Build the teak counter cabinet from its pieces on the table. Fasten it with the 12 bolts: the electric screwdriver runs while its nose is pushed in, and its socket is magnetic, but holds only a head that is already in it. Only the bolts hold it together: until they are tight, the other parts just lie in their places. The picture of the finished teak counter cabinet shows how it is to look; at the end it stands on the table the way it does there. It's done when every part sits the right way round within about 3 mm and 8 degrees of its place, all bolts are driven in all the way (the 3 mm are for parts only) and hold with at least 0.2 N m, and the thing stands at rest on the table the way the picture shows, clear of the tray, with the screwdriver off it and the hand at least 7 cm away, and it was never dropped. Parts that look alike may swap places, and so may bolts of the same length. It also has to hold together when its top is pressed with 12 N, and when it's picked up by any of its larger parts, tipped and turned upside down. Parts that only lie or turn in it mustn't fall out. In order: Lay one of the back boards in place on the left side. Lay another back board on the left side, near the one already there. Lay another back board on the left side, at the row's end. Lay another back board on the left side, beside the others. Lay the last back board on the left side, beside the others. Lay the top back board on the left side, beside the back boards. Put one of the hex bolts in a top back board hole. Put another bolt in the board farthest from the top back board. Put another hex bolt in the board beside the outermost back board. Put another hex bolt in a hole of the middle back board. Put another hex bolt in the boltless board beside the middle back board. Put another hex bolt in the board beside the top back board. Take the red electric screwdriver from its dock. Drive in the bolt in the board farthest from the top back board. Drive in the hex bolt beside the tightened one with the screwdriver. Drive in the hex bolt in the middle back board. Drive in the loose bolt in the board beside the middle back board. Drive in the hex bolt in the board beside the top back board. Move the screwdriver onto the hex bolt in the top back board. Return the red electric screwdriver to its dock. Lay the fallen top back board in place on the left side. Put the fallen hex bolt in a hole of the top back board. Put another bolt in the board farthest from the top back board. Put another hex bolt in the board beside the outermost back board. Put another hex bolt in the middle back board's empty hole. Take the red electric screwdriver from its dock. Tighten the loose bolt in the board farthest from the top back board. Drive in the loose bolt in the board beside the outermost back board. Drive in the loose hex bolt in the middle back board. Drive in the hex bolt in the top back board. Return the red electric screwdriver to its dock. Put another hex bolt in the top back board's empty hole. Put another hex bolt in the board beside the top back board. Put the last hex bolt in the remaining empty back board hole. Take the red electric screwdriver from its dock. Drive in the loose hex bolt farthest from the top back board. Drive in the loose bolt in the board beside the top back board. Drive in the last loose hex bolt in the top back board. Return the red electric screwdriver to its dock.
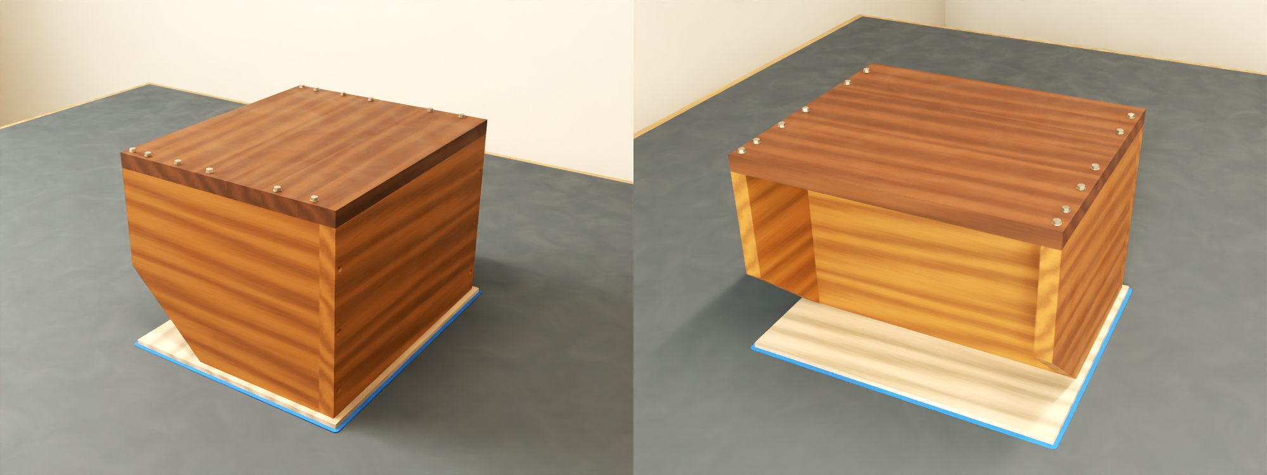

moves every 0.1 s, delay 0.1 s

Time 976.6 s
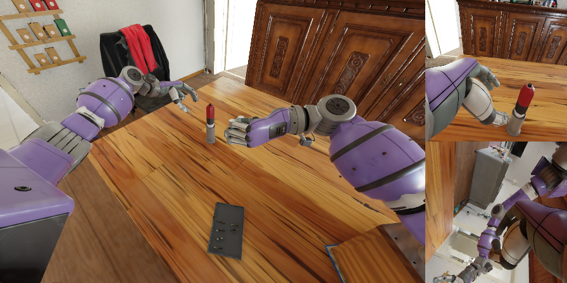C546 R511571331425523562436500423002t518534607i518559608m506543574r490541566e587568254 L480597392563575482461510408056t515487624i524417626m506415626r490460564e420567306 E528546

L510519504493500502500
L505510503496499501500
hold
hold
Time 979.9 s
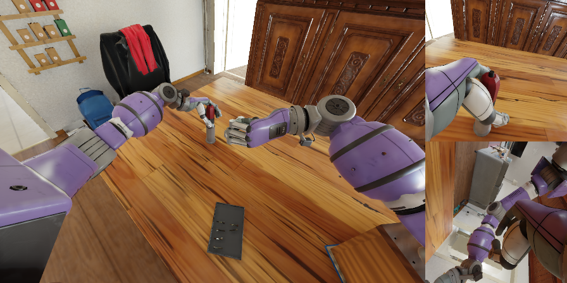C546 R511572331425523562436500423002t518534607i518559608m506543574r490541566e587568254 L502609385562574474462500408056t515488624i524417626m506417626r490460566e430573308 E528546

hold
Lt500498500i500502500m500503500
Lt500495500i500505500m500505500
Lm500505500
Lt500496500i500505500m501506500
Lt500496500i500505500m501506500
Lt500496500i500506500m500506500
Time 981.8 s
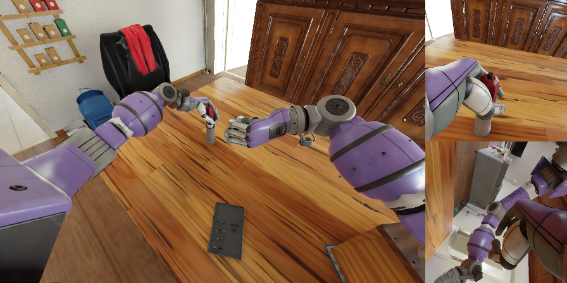C546 R511572331425523562436500423002t518534607i518559608m506543574r490541566e587568254 L502609385562574474462500408010t515469625i524444626m507443626r490460566e430573308 E528546

Lt500495500
Lt501487496i498509497m499507498r500500499
Lt503473489i495516493m499513494r500500497
Lt505462480i494521489m499518490
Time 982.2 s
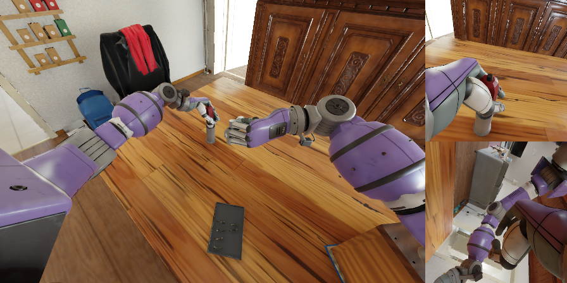C546 R511572331425523562436500423002t518534607i518559608m506543574r490541566e587568254 L502609385562574474462500408008t515467625i525447627m506442625r490460566e430573308 E528546

Lt504466482i495517491r500500497
Lt504470485i497514493m500517490r500500497
L496500500500500501500t504472486m504517490r500499498
Lt503472486r500499498
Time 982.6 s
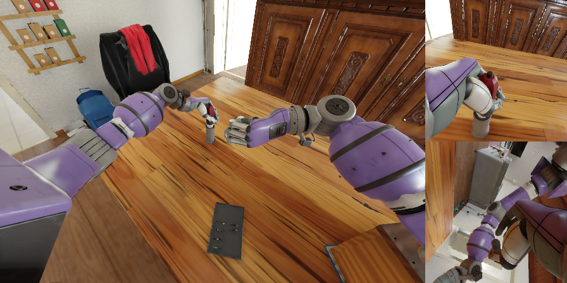C546 R511572331425523562436500423002t518534607i518559608m506543574r490541566e586568254 L503609384563574474461501408000t515460622i523453624m502445624r490458562e431573307 E528546

Lr500499497
hold
Lr500500498
L498498501t504474487r500500498
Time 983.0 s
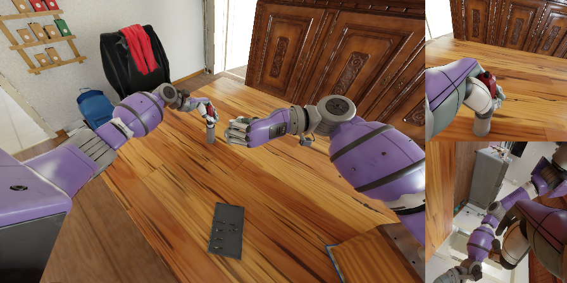C546 R511572331425523562436500423002t518534607i518559608m506543574r490541566e586568254 L503609384562574474461500408000t514458621i524453624m506446624r490456559e431573308 E528546

L498496501
L498491501r500500498
L499485501
L499479501r500501499
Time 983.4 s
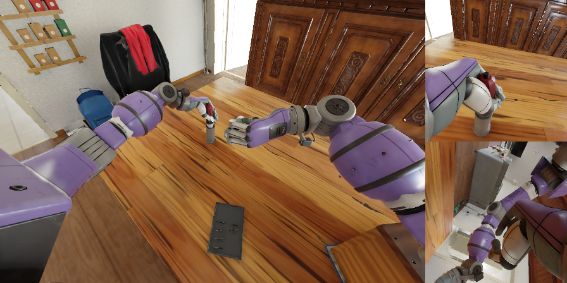C546 R511572331425523562436500423002t518534607i518559608m506543574r490541566e586568254 L503607384562574474461500408000t514458621i524454624m506447624r490456557e430573308 E528546

L500474501t506474487m499513492
L500471500i495513494
L500469499
L500468499t506473487i495514493
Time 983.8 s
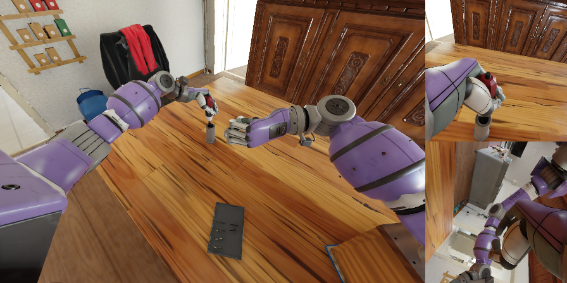C546 R511572331425523562436500423002t518534607i518559608m506543574r490541566e587568254 L502597384562574474461500408000t514458621i523454624m506449623r490457556e428569309 E528546

L500467500m498512493
L500472500i495515492
L500480500
L500488500t506472486
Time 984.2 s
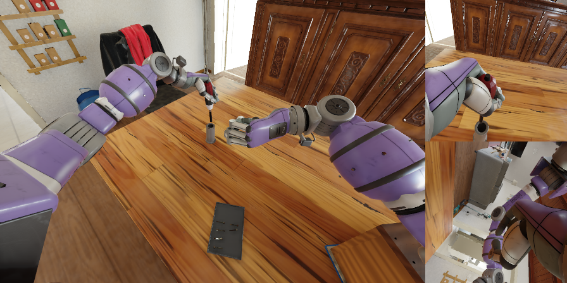C546 R511572331425523562436500423002t518534607i518559608m506543574r490541566e587568254 L503584384562574474461500408000t514459621i523454624m508450623r490457556e426565311 E528546

Lt506471486i495514493
hold
hold
Li494515492
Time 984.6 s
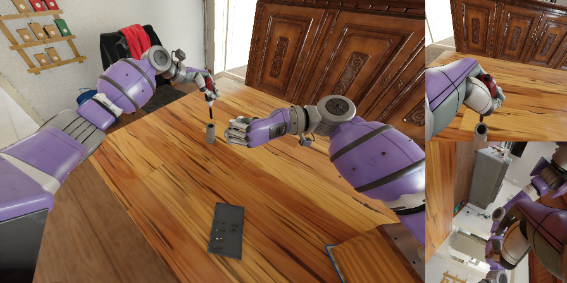C546 R511572331425523562436500423002t518534607i518559608m506543574r490541566e587568254 L503581384562574474461500408000t514459622i523454624m508450623r490457556e426564311 E528546

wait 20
Li494515492
hold
hold
R502500500500501499500 L501498499
R509499500500503497500 L506495496
R519498500500507494500 L512491492500502500500
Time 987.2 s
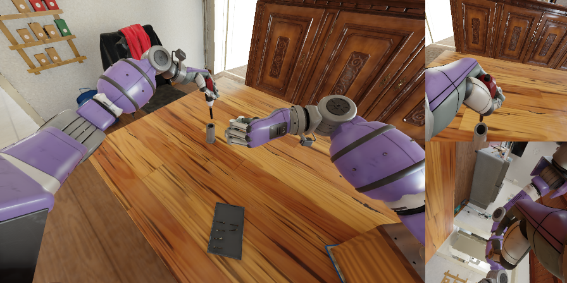C546 R512572331426524563436500424002t518534607i518559608m506543574r490541566e587568254 L503581384562574474461500408000t514459622i523454624m508450623r490457556e427564311 E528546

R531496501500512490500 L521486486500503500500
R540495501500516487500 L528482482499503500500
R542495500499518487500e531479477 L531480480499504500500
R542496500499519489500 L531480479499504500500t507471486e510495506
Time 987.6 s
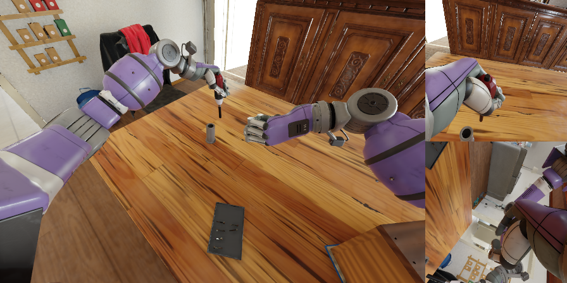C546 R527571332444535575423512438002t518534607i518559608m506543574r490541566e596563247 L513574377561574471458499409000t514459622i523454624m508450623r490457556e429563313 E528546

R544496499500520491500 L531479479499504499500
R546496498501522493500 L532478479499504499500
R546497497501524496500 L532479478499504500500
R547497496502525498500e519486465 L533478477499504500500
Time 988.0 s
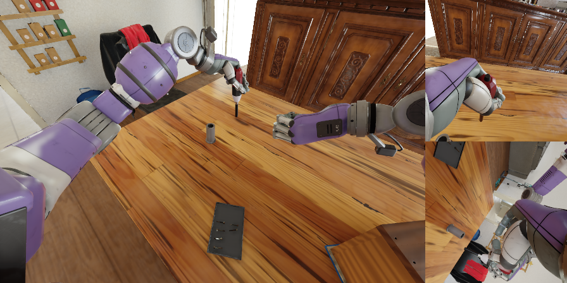C546 R548569332476540589409522465002t518534607i518559608m506543574r490541566e607555235 L527566368560573466452498412000t514459622i523454624m508450623r490457556e435561315 E528546

R545497494502524501500 L532479478499504500500
R544497494503524504500 L532479479500504499500
R541498494503523507500 L531480481499504499500
R540498493503523509500 L531480480499504499500
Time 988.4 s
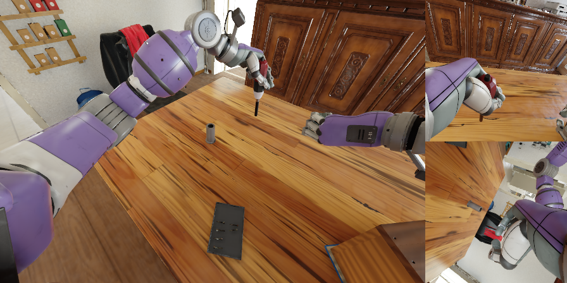C546 R571568330512536592402517506002t518534607i518559608m506543574r490541566e615551217 L543555357558571461446497416000t514459622i523454624m508450623r490457556e447558319 E528546

R538498492504521512500 L531480480499503500500
R537498490504520514500 L532479479499504500500
R537498489504520516500 L533479478500504500500
R535498488504519517500 L530482481500503499500
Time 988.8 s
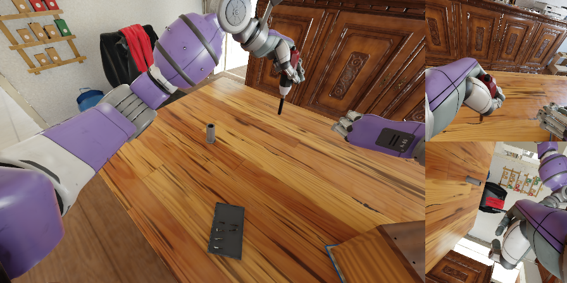C546 R586567326531536588406500533002t518534607i518559608m506543574r490541566e616551208 L555548349556571457442496419000t514459622i523454624m508450623r490457556e455555321 E528546

R533498488504518518500 L522485485499503499500e518489502
R530498487504517519500 L514491490
R528498486504517521500 L507495495
R528498485503516521500 L502498499
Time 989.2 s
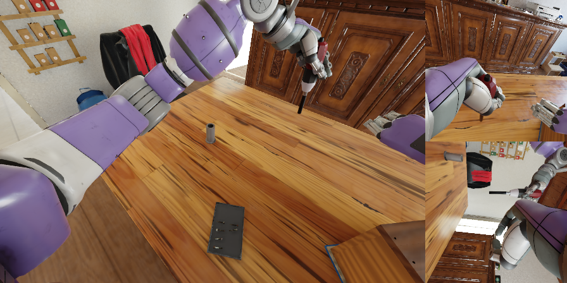C546 R601566320542542581422472556002t518534607i518559608m506543574r490541566e615557198 L564543343555570454439496421000t514459622i523454624m508450623r490457556e464551322 E528546

R525498485502514520500
R524498485502514521500
R523498483502514522500
R522497482502514522500
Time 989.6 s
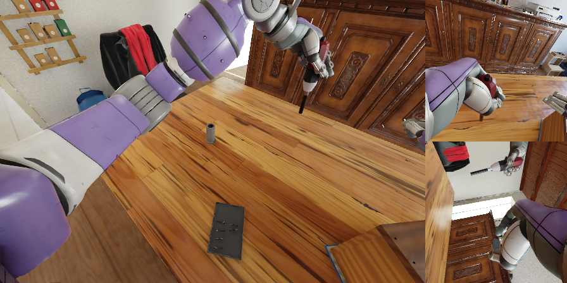C546 R612566313543553573448449568002t518534607i518559608m506543574r490541566e612563190 L564542343555570454439496421000t514459622i523454624m508450623r490457556e464550322 E528546

R521498481501514523500 Li494516492
R521498481500514524500
R519498481499513523500 Li494517491
R517498479499513522500
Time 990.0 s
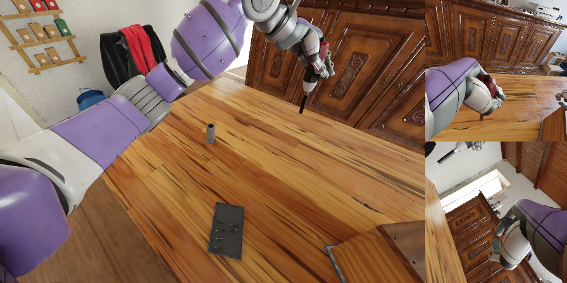C546 R622565303534569564488436576002t518534607i518559608m506543574r490541566e608568183 L564542343555570454439496421000t515458622i524453624m508450623r490457556e464550322 E528546

R516499479498513522500
R515499480497512521500
R514499479496512521500
R512499480496511519500
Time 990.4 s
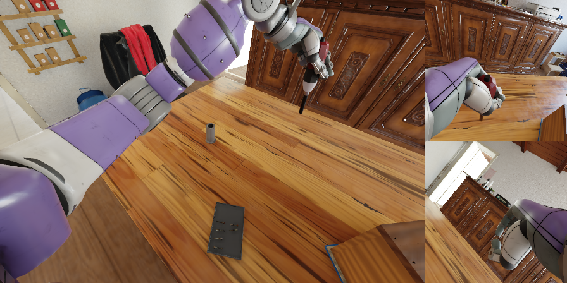C546 R628565295523579557520439577002t518534607i518559608m506543574r490541566e607568180 L564543343555570454439496421000t514459622i523454624m508450623r490457556e464550321 E528546

R509499485497508514500
R506500490498506510500
hold
R501500499
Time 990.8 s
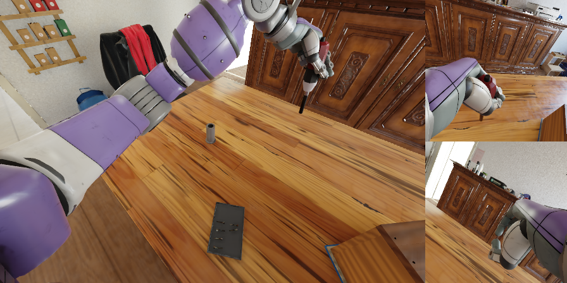C546 R631565289512585552540448576002t518534607i518559608m506543574r490541566e606567177 L564543343555570454439496421000t514459622i523454624m508450623r490457556e464551322 E528546

hold
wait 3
B501498495
B502493484
B504486470
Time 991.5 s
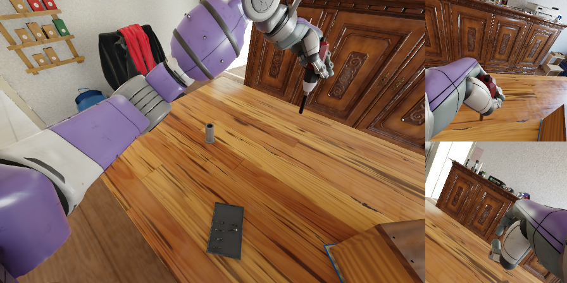C546 R631565289513585552539448576002t518534607i518559608m506543574r490541566e607567178 L564542343555570454439496421000t514459622i523454624m508450623r490457556e464550321 E528546

B506479456
B507473445
B508469435
R500500499 Lt506472486 B509467429
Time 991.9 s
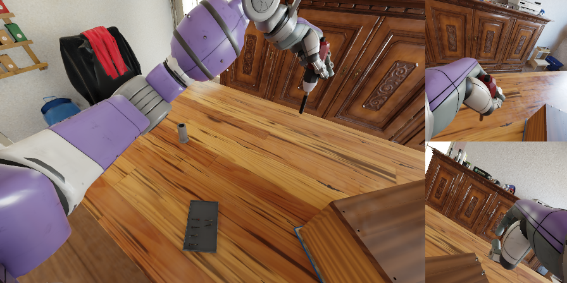C546 R631565289513585552540448576002t518534607i518559608m506543574r490541566e606567180 L564543343555570454439496421000t514459622i523454624m508450623r490457556e460550321 E528546

B509466428
B509466429
B508468432
B507471439
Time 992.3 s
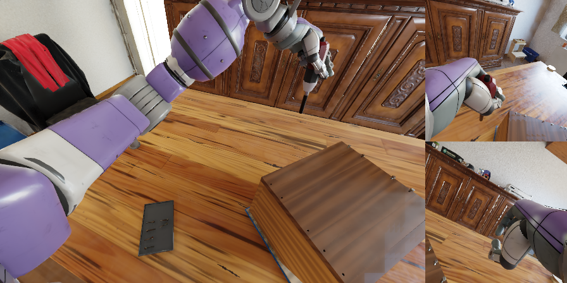C546 R631565289512585552540448576002t518534607i518559608m506543574r490541566e605567180 L564543343555570454439496421000t514459622i523454624m508450623r490457556e459550321 E528546

B506475448
B505481458
B504488473
B502494486
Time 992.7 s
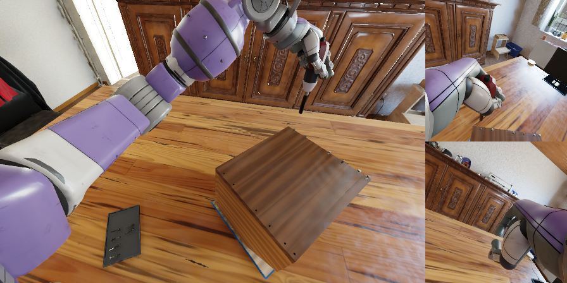C546 R630565289512585552540448576002t518534607i518559608m506543574r490541566e605567179 L564543343555570454439496421000t514459622i523454624m508450623r490457556e462550321 E527546

hold
hold
hold
hold
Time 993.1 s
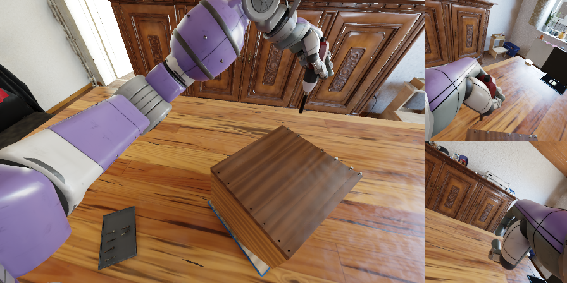C546 R631565289513585552539448576002t518534607i518559608m506543574r490541566e607567177 L564542343555570454439496421000t514459622i523454624m508450623r490457556e465550322 E528546

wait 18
Li494517491
hold
hold
hold
hold
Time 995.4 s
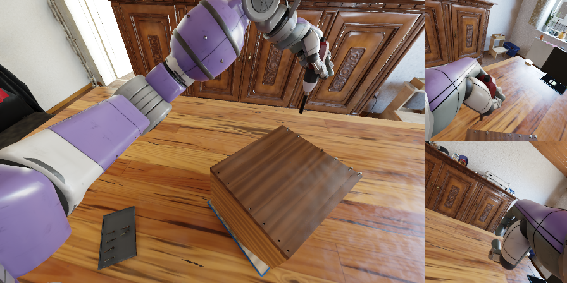C546 R631565289513585552540448576002t518534607i518559608m506543574r490541566e606567177 L564543343555570454439496421000t514459622i523454624m508450623r490457556e464550322 E528546

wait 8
L500500500
L500503500500500501500
L500507500500500503500
L499514500500500505500
L499518500500500506500
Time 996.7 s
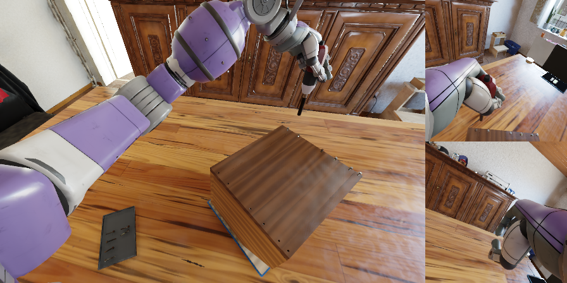C546 R631565289513585552540448576002t518534607i518559608m506543574r490541566e606567177 L564545343553571454439494421000t514459622i523454624m508450623r490457556e464551321 E528546

L499519500500500506500
L500516500500500506500
L500512500
L500507500500500502500
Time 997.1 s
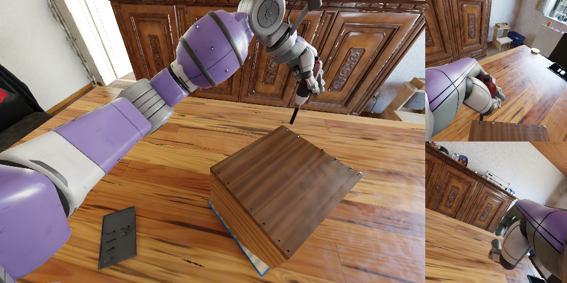C546 R631565289513585552540448576002t518534607i518559608m506543574r490541566e606567177 L564553343547575454440489421000t514459622i523454624m508450623r490457556e465552321 E528546

hold
hold
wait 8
Li494518491
Lt506472487
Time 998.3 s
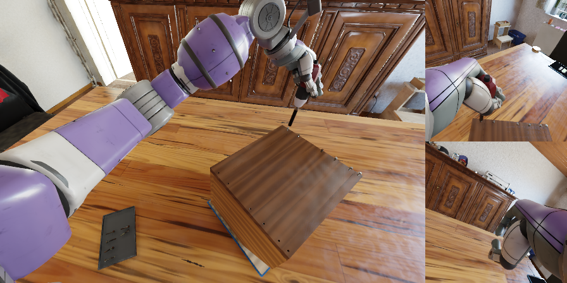C546 R631565289513585552540448576002t518534607i518559608m506543574r490541566e606567177 L564554343546576454440488421000t514459622i523454624m508450623r490457556e465552321 E528546

Li493519490
Lt505473487
hold
Lt505472487i493519490
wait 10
L500500499
L500501499
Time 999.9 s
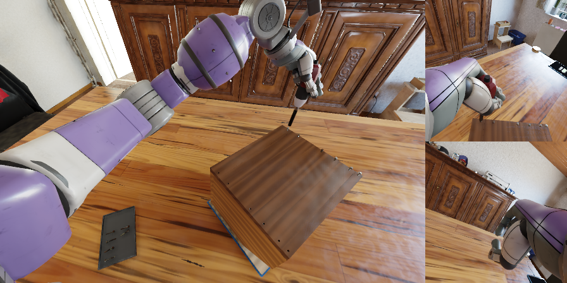C546 R631565289513585552540448576002t518534607i518559608m506543574r490541566e606567177 L564554343546576454440488421000t514459622i524453624m508451622r490457556e465552321 E528546

L499503500
L499504500i493519490
L499504500
L500504500
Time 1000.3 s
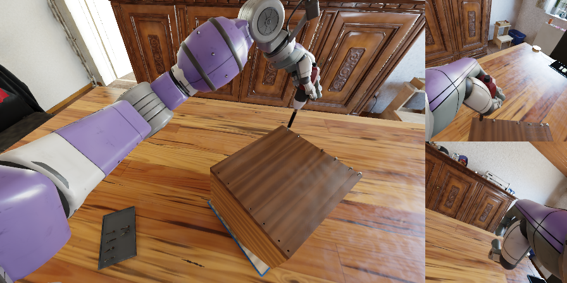C546 R631565289513585552540448576002t518534607i518559608m506543574r490541566e606567177 L563556343546576454440488421000t514459622i524453625m508451622r490457556e465553321 E528546

L500504500
L500505500
L500506500
hold
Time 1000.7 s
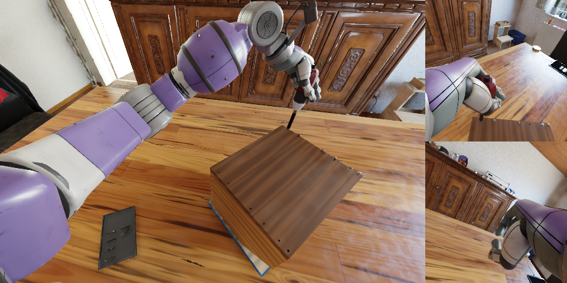C546 R631565289513585552539448576002t518534607i518559608m506543574r490541566e607567178 L563557343546576454440489421000t515459622i524453625m508451622r490457555e465554321 E528546

L500505500
hold
hold
Li493520489
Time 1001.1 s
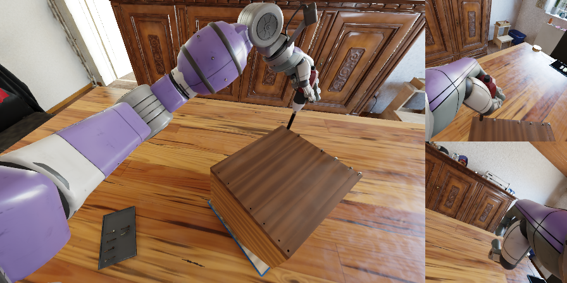C546 R631565289513585552540448576002t518534607i518559608m506543574r490541566e607567177 L563558343546576454440489421000t515459622i524453625m508451622r490457555e464554321 E528546

L500504500
Lt506472487
hold
hold
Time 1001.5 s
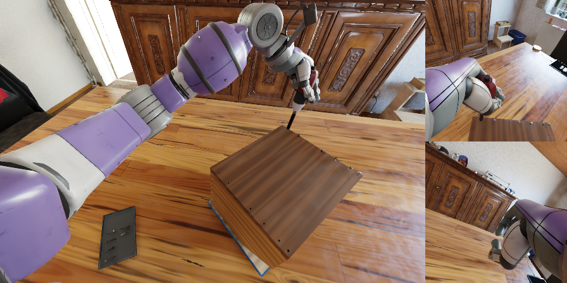C546 R631565289513585552540448576002t518534607i518559608m506543574r490541566e607567177 L563558343546576454440489421000t514459622i523454624m508451622r490457555e464555321 E528546

L500505500
hold
hold
hold
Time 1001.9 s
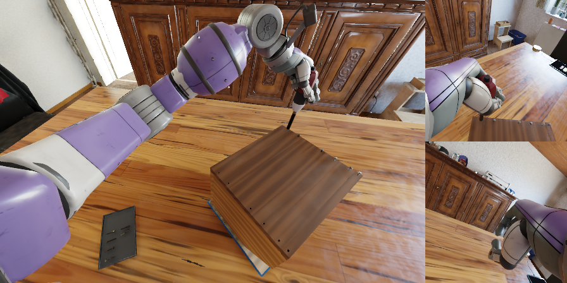C546 R631565289513585552539448576002t518534607i518559608m506543574r490541566e607567177 L563558343546576454440489421000t514459622i523454624m508451622r490457555e464555321 E528546

Li494518490
hold
hold
L500505500
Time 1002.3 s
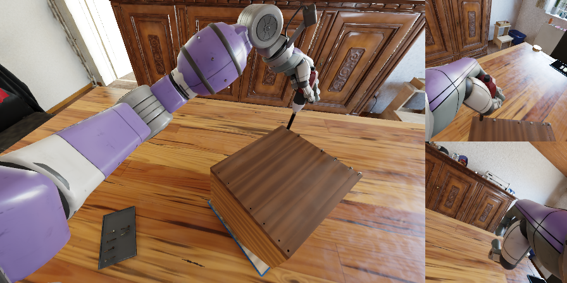C546 R631565289513585552539448576002t518534607i518559608m506543574r490541566e607567177 L563558343546576454440489421000t514459622i523454624m508451623r490457555e464555321 E528546

hold
hold
hold
hold
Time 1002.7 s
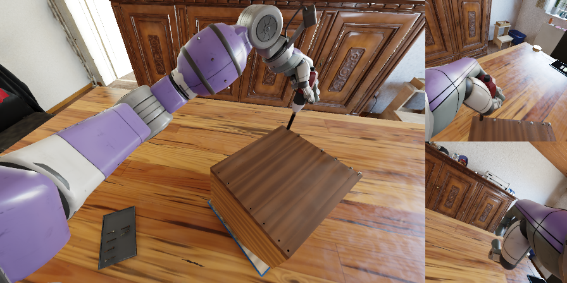C546 R631565289513585552539448576002t518534607i518559608m506543574r490541566e607567177 L563558343546576454440489421000t514459622i523454624m508451623r490457555e464555320 E528546

L500505500t505472487
hold
hold
hold
